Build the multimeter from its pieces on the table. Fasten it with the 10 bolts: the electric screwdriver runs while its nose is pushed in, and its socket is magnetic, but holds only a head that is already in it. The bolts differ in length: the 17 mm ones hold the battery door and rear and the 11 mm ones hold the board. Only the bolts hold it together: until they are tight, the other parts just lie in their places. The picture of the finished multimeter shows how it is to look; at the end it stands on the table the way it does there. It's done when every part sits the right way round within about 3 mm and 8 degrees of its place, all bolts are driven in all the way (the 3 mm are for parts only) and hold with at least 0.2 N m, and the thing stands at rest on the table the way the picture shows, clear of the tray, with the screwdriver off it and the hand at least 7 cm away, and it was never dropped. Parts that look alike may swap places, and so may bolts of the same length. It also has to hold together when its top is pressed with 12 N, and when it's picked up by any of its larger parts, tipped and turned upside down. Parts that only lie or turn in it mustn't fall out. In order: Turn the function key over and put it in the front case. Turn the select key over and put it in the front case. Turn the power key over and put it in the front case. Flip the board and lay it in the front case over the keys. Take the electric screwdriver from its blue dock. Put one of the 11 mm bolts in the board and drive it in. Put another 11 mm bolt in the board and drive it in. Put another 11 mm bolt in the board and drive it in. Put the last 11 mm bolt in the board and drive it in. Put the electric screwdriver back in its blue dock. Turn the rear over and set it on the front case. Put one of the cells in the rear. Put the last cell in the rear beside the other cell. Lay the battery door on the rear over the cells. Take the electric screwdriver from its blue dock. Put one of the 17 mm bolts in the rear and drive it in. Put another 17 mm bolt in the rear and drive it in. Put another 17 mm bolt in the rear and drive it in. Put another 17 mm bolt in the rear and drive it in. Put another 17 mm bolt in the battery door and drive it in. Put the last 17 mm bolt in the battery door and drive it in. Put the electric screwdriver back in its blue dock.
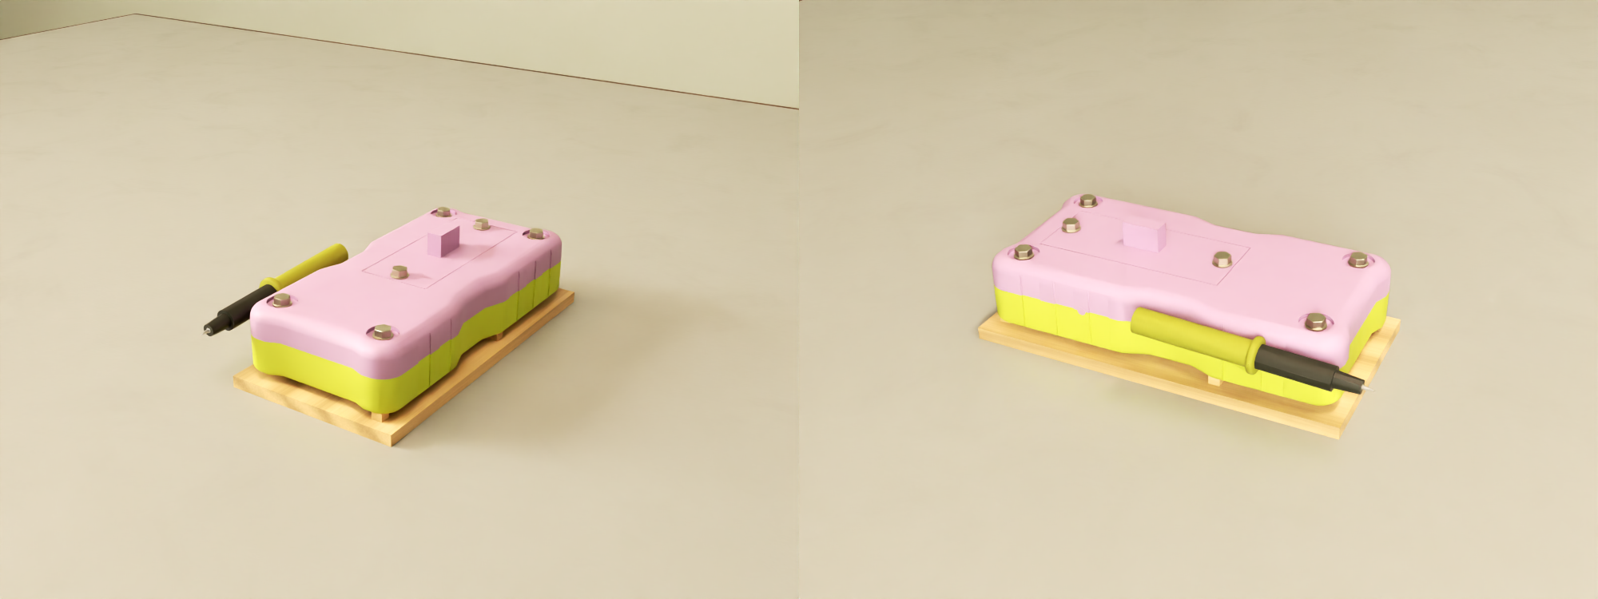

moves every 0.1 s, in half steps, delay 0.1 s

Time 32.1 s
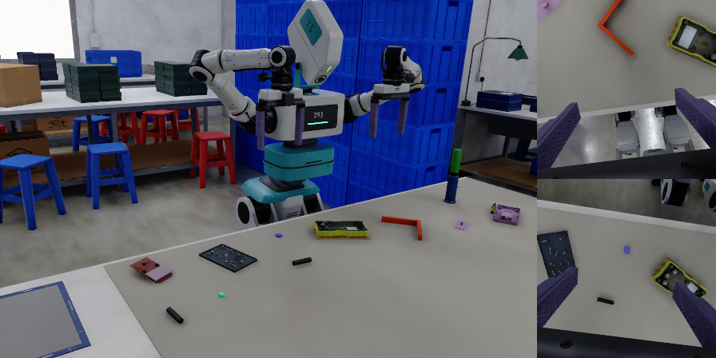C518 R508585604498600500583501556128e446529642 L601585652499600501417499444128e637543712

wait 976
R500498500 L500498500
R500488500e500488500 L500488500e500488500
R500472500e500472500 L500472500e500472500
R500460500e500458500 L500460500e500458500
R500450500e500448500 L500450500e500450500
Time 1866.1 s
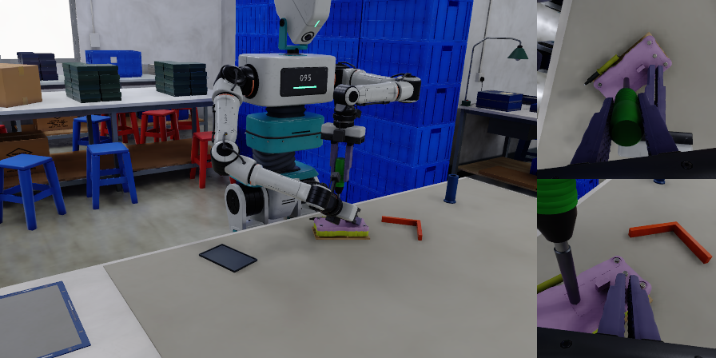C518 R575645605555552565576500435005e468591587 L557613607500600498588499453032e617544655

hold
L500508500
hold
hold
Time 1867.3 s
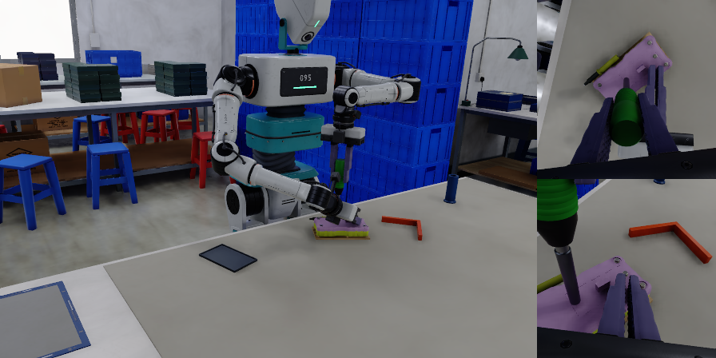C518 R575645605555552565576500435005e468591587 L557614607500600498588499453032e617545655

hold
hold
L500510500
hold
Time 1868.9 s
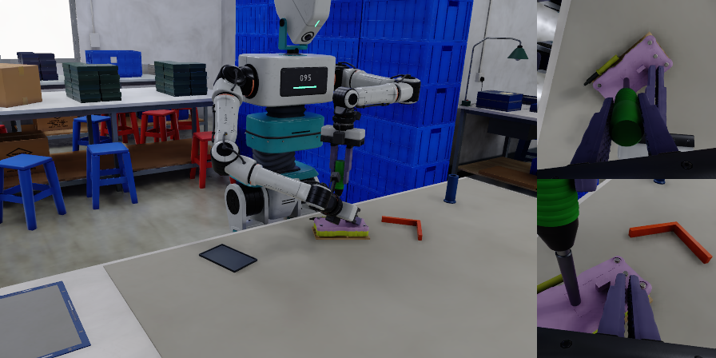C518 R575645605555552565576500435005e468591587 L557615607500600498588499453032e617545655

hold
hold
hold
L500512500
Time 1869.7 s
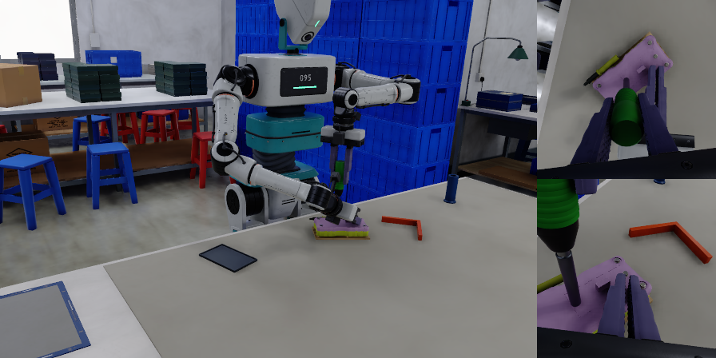C518 R575645605555552565576500435005e468591587 L557615607500600498588499453032e617546655

hold
hold
hold
L500512500
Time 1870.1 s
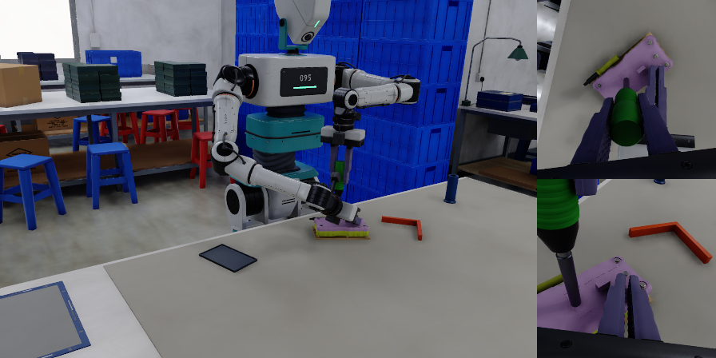C518 R575645605555552565576500435005e468591587 L557616607500600498588499453032e617546655

hold
hold
hold
hold
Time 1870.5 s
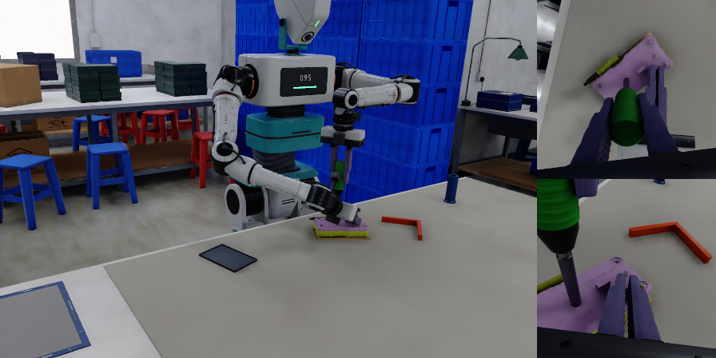C518 R575645605555552565576500435005e468591587 L557616607500600498588499453032e617546655

hold
hold
hold
hold
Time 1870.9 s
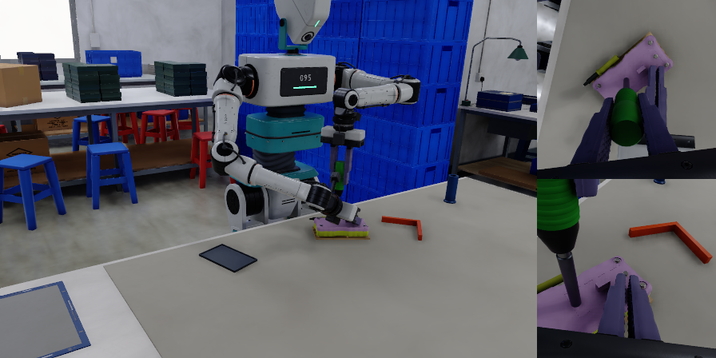C518 R575645605555552565576500435005e468591587 L557616607500600498588499453032e617546655

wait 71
L500506500
L500500500
L501494502
L501488502
L501482502
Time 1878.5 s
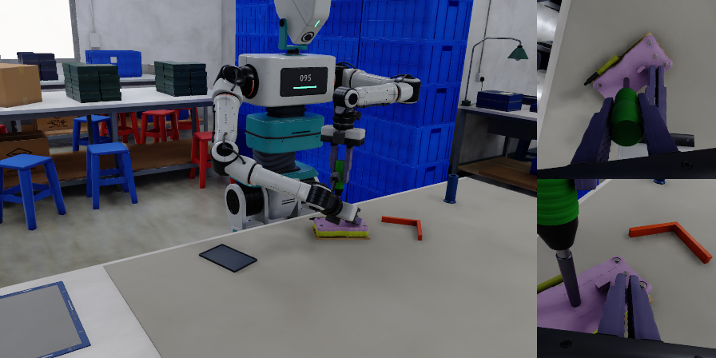C518 R575645605555552565576500435005e468591587 L557615607500600498588499453032e617545655

L503472501
L508470505
L516470513
L516474515
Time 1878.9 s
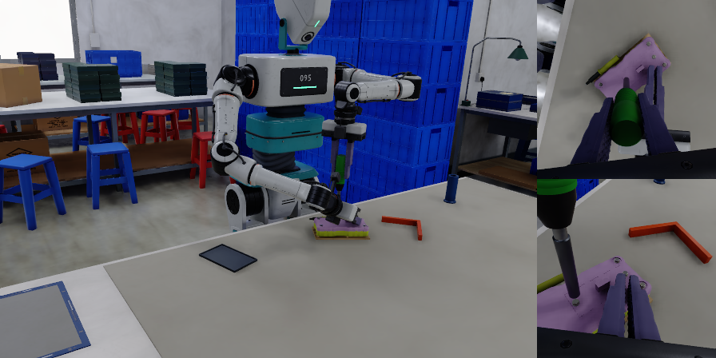C518 R575645605555552565576500435005e468591587 L558610608500600498588500453032e618543656

L513480512
L507488506
hold
hold
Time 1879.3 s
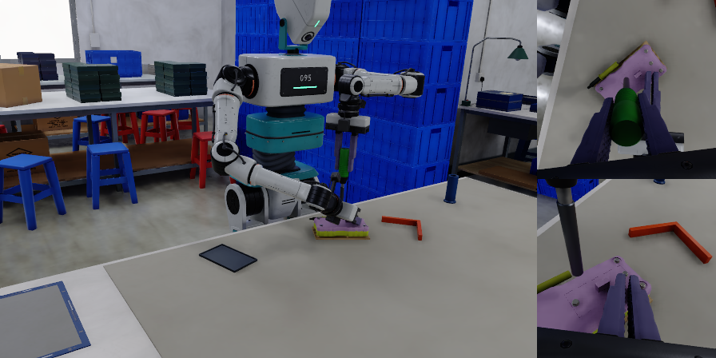C518 R575645605555552565576500435005e468591587 L560606611499600498588500453032e621541658

hold
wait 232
L503498501
R497498499 L517496511
R496488500499500503540 L534494522500502500500
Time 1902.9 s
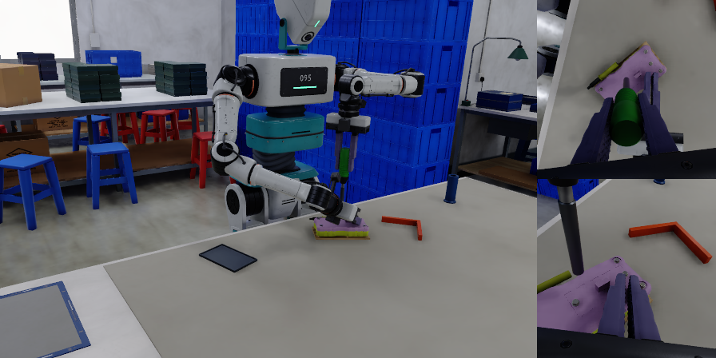C518 R575645605555552565576501435005e468591587 L561606611500600498588500453032e621541658

R484476491493500505540e480474480 L555490539
R465472481486500509540 L573488554500504500500
R439480467479500518540 L582486559
R416494457471500526538 L584486560502504499500
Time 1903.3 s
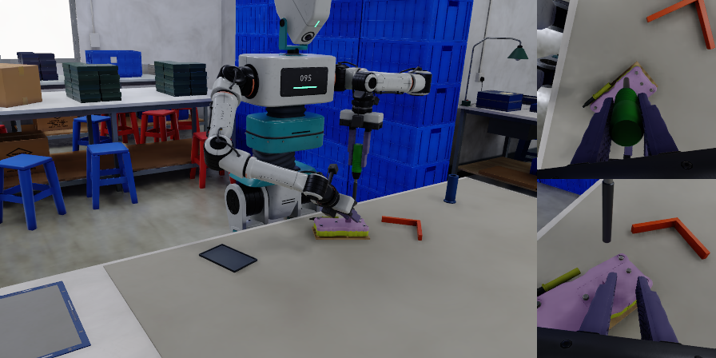C518 R569641602552560561576500435037e464586583 L575604620499600497587499451032e630540670

R404502448468500529500 L584486560502504499500
R401504447468498529500 L584486560
R401502447468498529500 L584486560502502499500
R401500447466500530500 L584486560502504499500
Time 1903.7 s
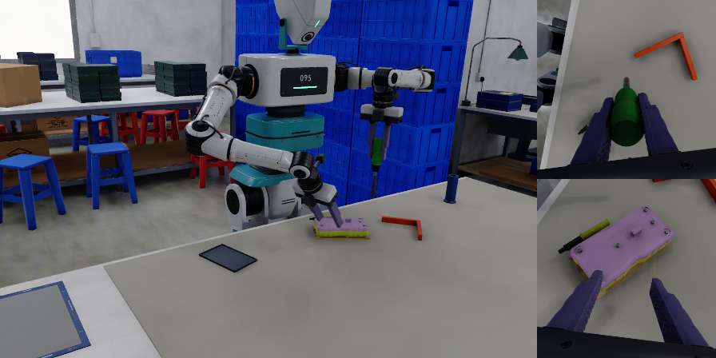C518 R549641591537582543576501435065e451574578 L593601633499600498586500449032e641540691

R403498444467500532500 L582486559502504499500
R403496444469498531500 L582486559502504499500
R403496444468498529500 L584486559500504500500
R403496444466500530500 L584486559
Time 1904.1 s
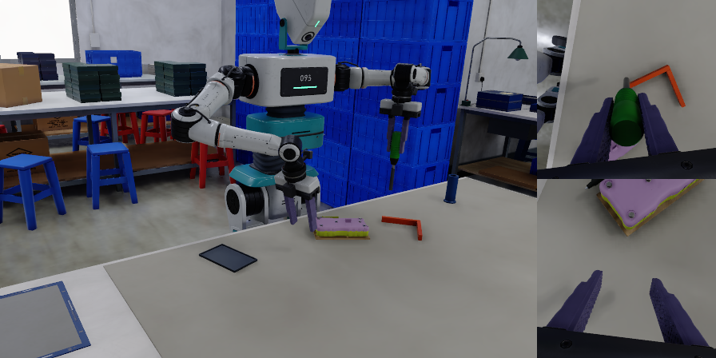C518 R527641580516596521576501435065e442565577 L612598646499600498584500446032e644540713

R417496454471500526500 L584486560501502497500
R439498467480500520500 L584488559501504497500
R465500481490500512500 L584488559502504499500
R487500494 L584488559502504499500
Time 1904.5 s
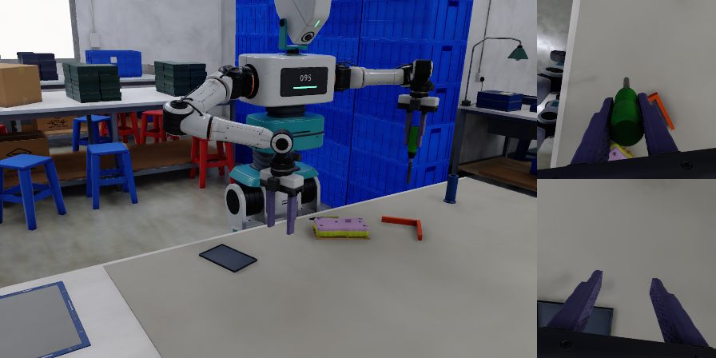C518 R511640571500600502575502434065e436560578 L630595659499600498583500444032e642541733

L584486559
L582484561499504498500
L582486561500506500500
L584488559502508499500
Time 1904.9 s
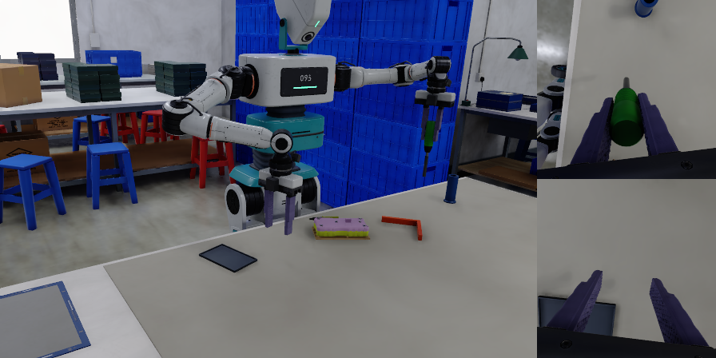C518 R510640571499600502575502434065e435560578 L649593673499600498581500442032e638541746

L586492553501518497500
L587494551501528497500
L590496552500532500500
L591498549499534498500
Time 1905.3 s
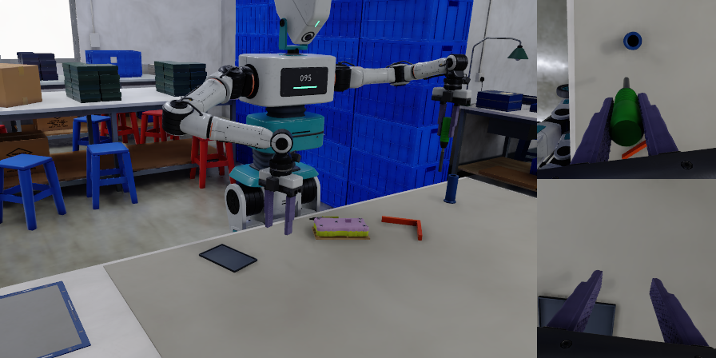C518 R510640571499600502575502434065e436560578 L668591685498600498571500430032e635541750

L575500540501528497500
L555500528501522497500
L531498514
L510498505501504497500
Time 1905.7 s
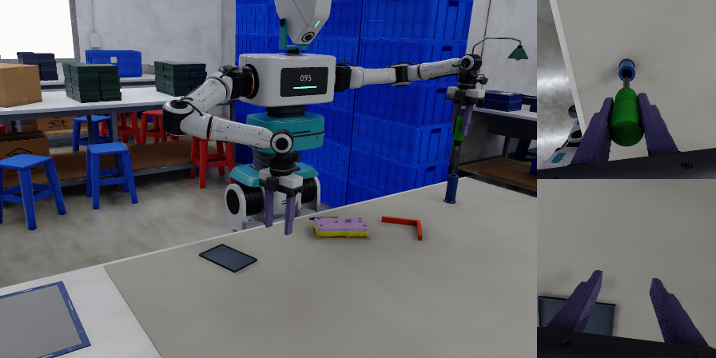C518 R510640571499600502575502434065e436560578 L683591693498600498557500418032e636541749

hold
hold
hold
hold
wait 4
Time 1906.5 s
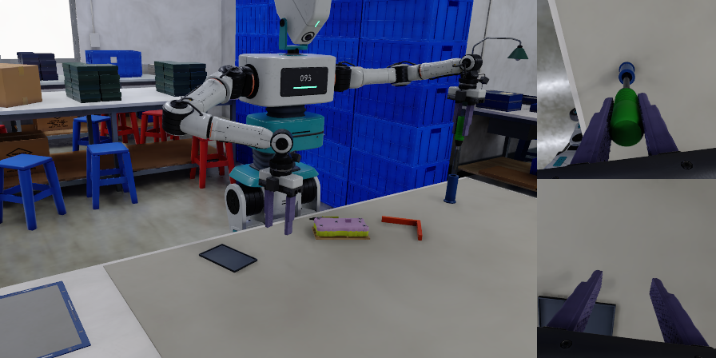C518 R510640571499600502575502434065e436560578 L683591693499600499556500417032e636541749

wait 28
L500502500
L500510500
L500520500
L498534501
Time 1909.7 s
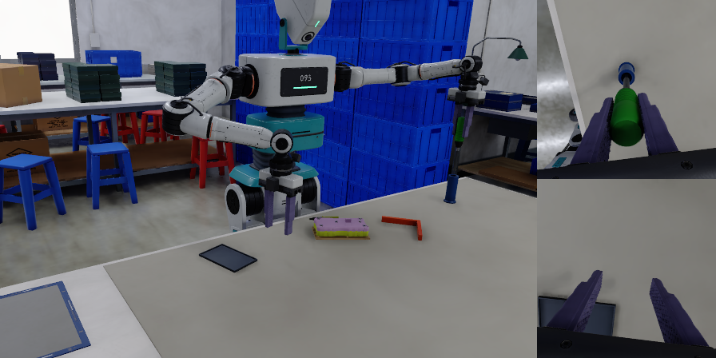C518 R510640571499600502575502434065e436560578 L683593693499600499556499417032e636541749

L498546501
L498558501
L500564500
L500564500
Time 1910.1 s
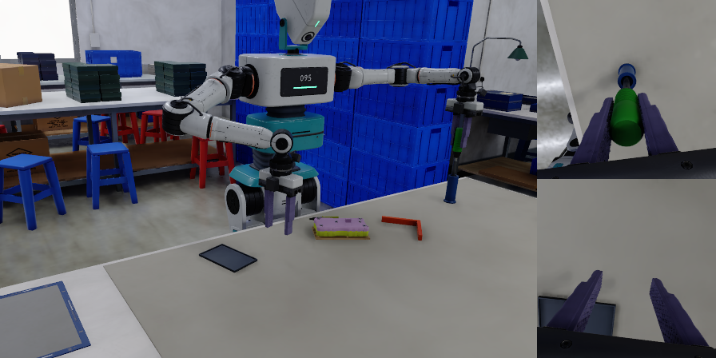C518 R510640571499600502575502434065e436560578 L683605693499600499556500417032e635542751

L499558503
L500546500
L500532500
L499522498
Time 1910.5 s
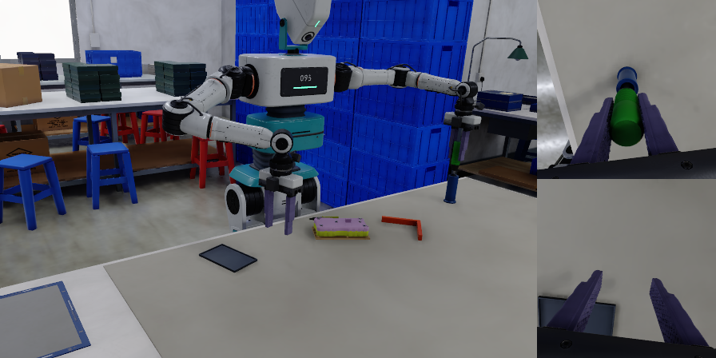C518 R510640571499600502575502434065e436560578 L683617693499600499556500417032e635543751

L500516500
L500514500
L500514500
L500514500
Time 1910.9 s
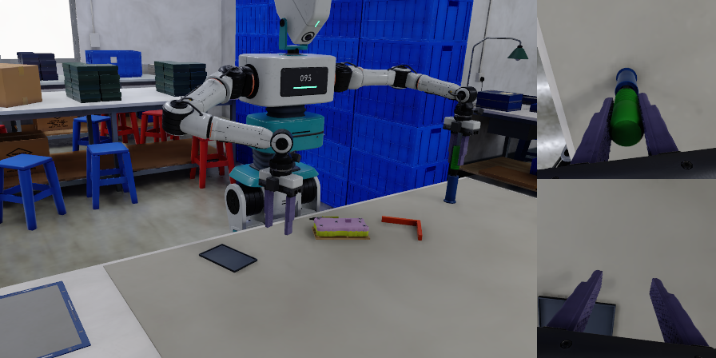C518 R510640571499600502575502434065e436560578 L683621693499600499556500417032e635543750

L500510500
L500506500
L500502500
hold
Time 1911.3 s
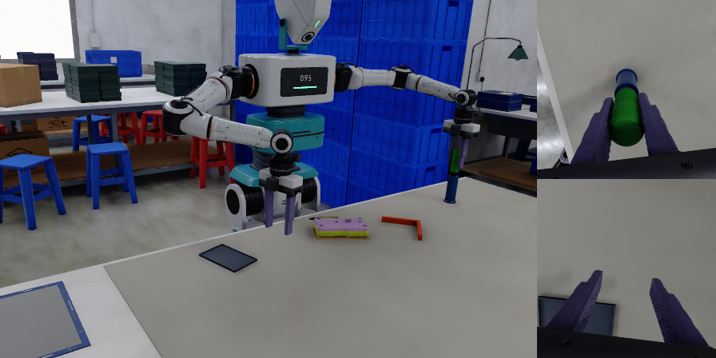C518 R510640571499600502575502434065e436560578 L683624693499600499556499417032e635544750

hold
hold
hold
hold
hold
L498500501500500500532
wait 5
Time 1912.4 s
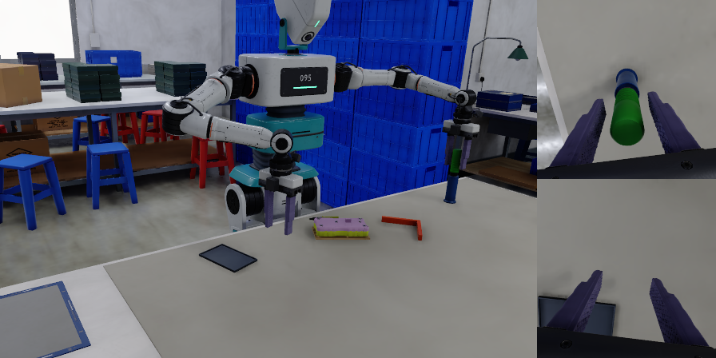C518 R510640571499600502575502434065e436560578 L683624693499600499556499417064e635544750

L502498499
L500486500
L499470498
L500450500
